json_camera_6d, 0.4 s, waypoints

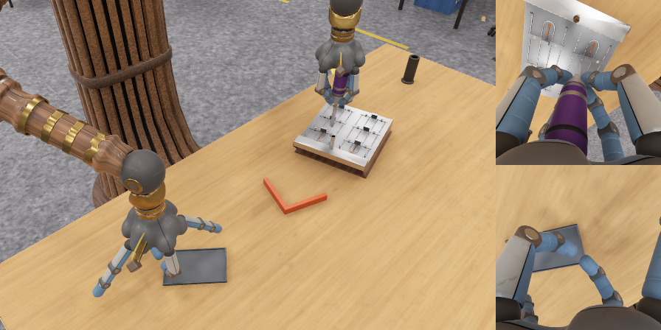R -193 220 962, -1 74 68, -58 -56 60, 13, tips 0 -16 163, 146 0 158, 0 16 163, -146 0 157. L 250 -195 1216, 5 74 67, -82 41 -40, 16, tips 0 18 176, 22 -3 178, -4 -17 176, -15 2 177. Base. Camera 1630, 0 -74 -68
{"right": {"position": [-0.193, 0.220, 0.962], "rotation": [-0.817, 0.385, -0.429, -0.576, -0.558, 0.598], "gripper": 0.013, "thumb": [0.000, -0.016, 0.163], "index": [0.146, 0.000, 0.158], "middle": [0.000, 0.016, 0.163], "ring": [-0.146, 0.000, 0.157]}, "left": {"position": [0.250, -0.195, 1.216], "rotation": [0.572, 0.532, -0.624, -0.819, 0.412, -0.398], "gripper": 0.016, "thumb": [0.000, 0.018, 0.176], "index": [0.022, -0.003, 0.178], "middle": [-0.004, -0.017, 0.176], "ring": [-0.015, 0.002, 0.177]}, "base": [0.000, 0.000, 0.000]}

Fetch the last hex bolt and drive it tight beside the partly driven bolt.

{"right": {"position": [-0.193, 0.220, 0.962], "rotation": [-0.826, 0.377, -0.419, -0.563, -0.566, 0.602], "gripper": 0.013, "thumb": [0.000, -0.016, 0.163], "index": [0.144, 0.000, 0.159], "middle": [0.000, 0.016, 0.163], "ring": [-0.146, 0.000, 0.157]}, "left": {"position": [0.250, -0.193, 1.215], "rotation": [0.571, 0.504, -0.648, -0.819, 0.400, -0.412], "gripper": 0.001, "thumb": [0.001, 0.002, 0.165], "index": [-0.011, 0.000, 0.156], "middle": [0.002, 0.006, 0.162], "ring": [0.006, 0.000, 0.163]}, "base": [0.000, 0.000, -0.001]}
